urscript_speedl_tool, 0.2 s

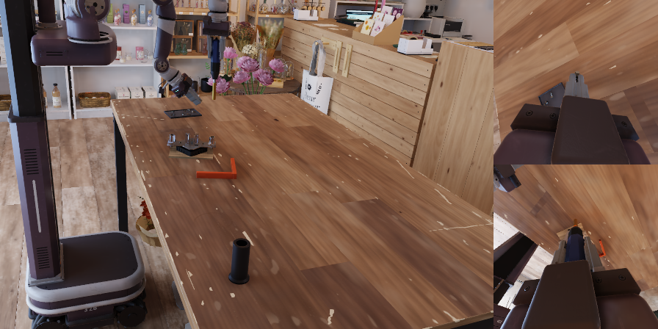R -90 331 1729, 0 100 0, 99 0 -16, 33. L -172 575 1947, 67 71 22, -15 41 -90, 3. Base. Camera 1426, 3 40 91, 100 -7 0

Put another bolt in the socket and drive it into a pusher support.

speedl(in_tool([-0.002, 0.000, 0.000, 0.00, 0.00, 0.00]), a=5) # right
rq_move(194) # right
speedl(in_tool([0.147, 0.175, -0.006, 0.02, 0.87, -0.37]), a=5) # left
rq_move(255) # left
set_base([0.000, 0.000, 0.00])
